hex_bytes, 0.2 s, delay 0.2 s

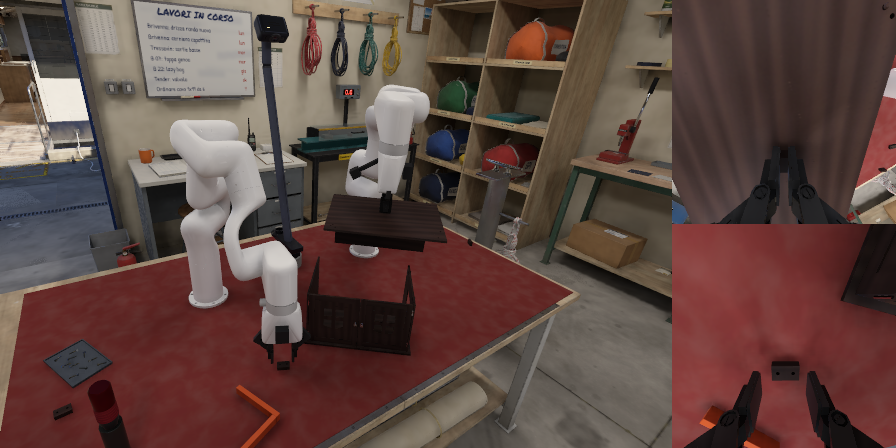R -104 712 714, 0 100 0, 99 0 14, 47. L 158 367 935, 0 100 7, 11 -7 99, 7. Camera 762, 2 42 91, 100 -5 0

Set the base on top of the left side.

8007FF80080080080079C89879E84383180D7EFFFF
